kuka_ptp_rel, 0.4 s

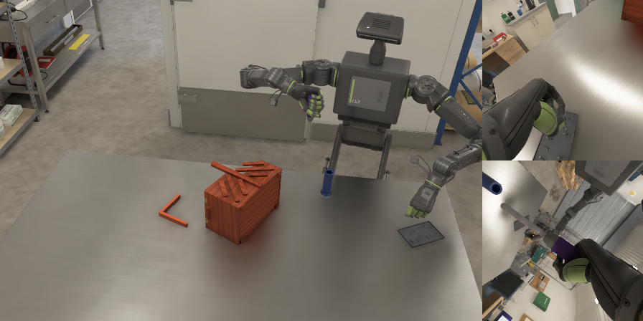R joints 83 65 -58 108 -41 55 50, 470 -141 1170, 74 64 -23, -67 72 -17, 0, tips 36 63 103, 19 35 71, 5 34 70, -9 31 65, -21 38 54. L joints 51 58 -54 99 68 -55 28, 533 244 852, -5 -25 -97, -98 21 0, 0, tips 16 -42 105, 19 -51 107, 6 -45 63, -10 -43 56, -22 -42 51. Torso joints 368. Base. Camera 1996 96 2090, -76 -27 -60, -34 94 1

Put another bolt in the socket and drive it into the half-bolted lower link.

R: PTP_REL {A1 -0.03, A2 -0.03, A3 0.00, A4 -0.08, A5 0.01, A6 0.03, A7 -0.05}
L: PTP_REL {A1 -4.41, A2 6.30, A3 1.51, A4 -7.34, A5 21.01, A6 1.73, A7 -41.48}
L: SET_thumb({thumb_x -1.5, thumb_y 13.3, thumb_z 4.6})
L: SET_index({index_x -2.7, index_y -13.7, index_z 4.8})
L: SET_middle({middle_x 0.0, middle_y 0.6, middle_z 8.6})
L: SET_ring({ring_x 0.1, ring_y 0.7, ring_z 3.6})
L: SET_little({little_x 0.7, little_y 2.3, little_z 6.5})
